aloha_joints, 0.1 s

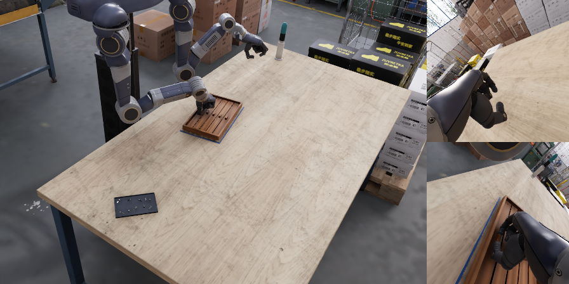R joints -33 11 -24 86 30 -69 -46, 244 167 15, 0 0 -100, -17 99 0, 4, tips 17 33 106, 18 61 107, 7 44 66, -10 42 59, -21 41 54. L joints 28 6 22 129 5 -84 -7, 346 465 222, 18 17 -97, -72 -65 -24, 13, tips 18 -27 106, 17 -67 107, 7 -43 74, -10 -40 66, -22 -39 59. Torso joints 610. Base. Camera 1098 -1188 1115, -39 68 -62, 84 54 7
[0.487, 0.107, 0.389, 2.255, 0.083, -1.470, -0.130, 0.14, 0.018, -0.027, 0.106, 0.017, -0.067, 0.107, 0.007, -0.043, 0.074, -0.010, -0.040, 0.066, -0.022, -0.039, 0.059, -0.584, 0.197, -0.420, 1.492, 0.528, -1.197, -0.803, 0.05, 0.017, 0.033, 0.106, 0.018, 0.061, 0.107, 0.007, 0.044, 0.066, -0.010, 0.042, 0.059, -0.021, 0.041, 0.054, 0.610, 0.000, 0.000, 0.000]

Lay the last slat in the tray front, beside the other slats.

[0.487, 0.107, 0.389, 2.255, 0.083, -1.469, -0.130, 0.14, 0.018, -0.027, 0.107, 0.017, -0.067, 0.107, 0.007, -0.043, 0.075, -0.010, -0.040, 0.065, -0.021, -0.039, 0.059, -0.583, 0.197, -0.419, 1.495, 0.528, -1.200, -0.802, 0.04, 0.017, 0.033, 0.106, 0.018, 0.062, 0.107, 0.006, 0.045, 0.066, -0.010, 0.041, 0.060, -0.021, 0.040, 0.054, 0.610, 0.000, 0.000, 0.000]
